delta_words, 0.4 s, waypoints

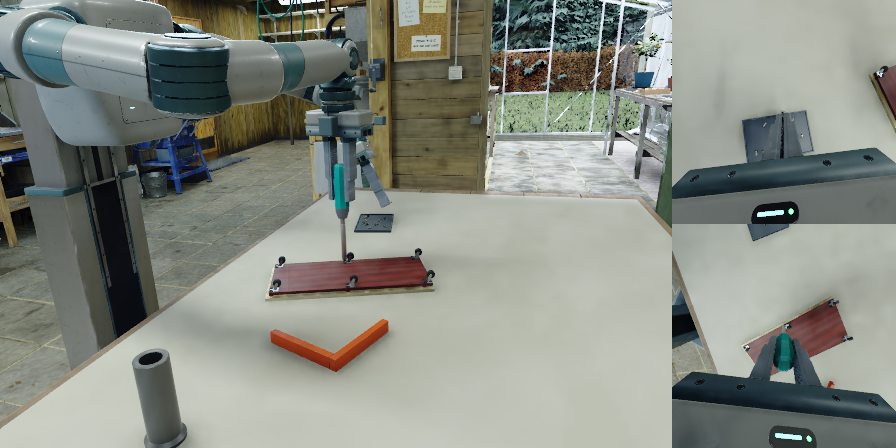R 0 235 934, 0 100 0, 82 1 -58, 28. L 111 331 1212, 39 89 -23, -19 -16 -97, 2. Base. Camera 1156, -2 30 95, 100 5 0

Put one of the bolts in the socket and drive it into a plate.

R down 1 near 1 tipaway 0 close 28 L right 3 up 16 near 95 tipnear 21 cw 17 tipright 28 close 2 B500500500
